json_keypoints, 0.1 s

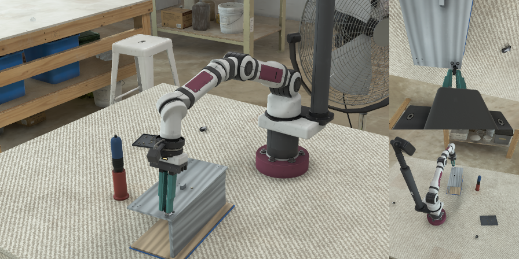R 594 21 156, 17 0 -99, -15 99 -2, 9. Camera 1475 824 887, -71 -57 -41, -61 79 -3
{"arm": {"points": [573.8, 21.0, 274.3, 596.2, 7.3, 156.3, 591.8, 35.6, 155.7]}}

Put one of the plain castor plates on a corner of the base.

{"arm": {"points": [575.1, 20.2, 272.5, 595.8, 10.6, 154.2, 592.7, 30.3, 153.8]}}
